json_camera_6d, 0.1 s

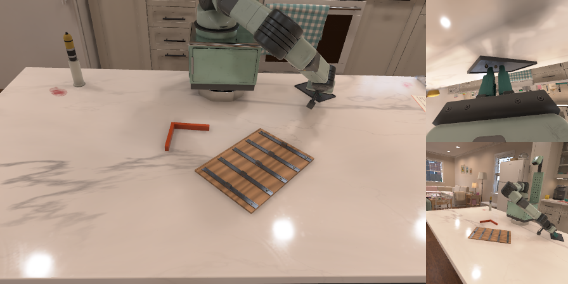R 431 -209 1291, 24 6 97, -94 -25 25, 13. Camera 649, 4 -78 -62
{"arm": {"position": [0.431, -0.209, 1.291], "rotation": [-0.253, 0.967, 0.007, -0.937, -0.247, 0.248], "gripper": 0.013}}

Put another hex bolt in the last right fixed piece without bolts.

{"arm": {"position": [0.431, -0.209, 1.291], "rotation": [-0.253, 0.967, 0.007, -0.937, -0.247, 0.248], "gripper": 0.008}}
